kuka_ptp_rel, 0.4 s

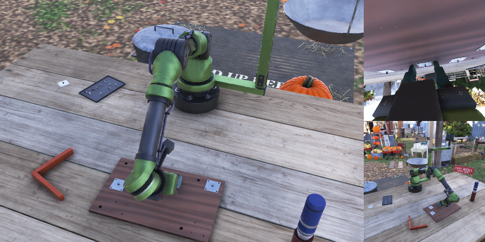R joints -7 62 1 62 -41 124 -40, 400 63 787, -70 -5 -71, 7 -100 0, 47. Camera 966 331 1502, -72 -29 -64, -36 93 -1

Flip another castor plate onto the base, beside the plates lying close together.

PTP_REL {A1 -0.12, A2 -0.98, A3 0.00, A4 0.31, A5 -0.48, A6 0.70, A7 -0.52}
GRIP(47.6)
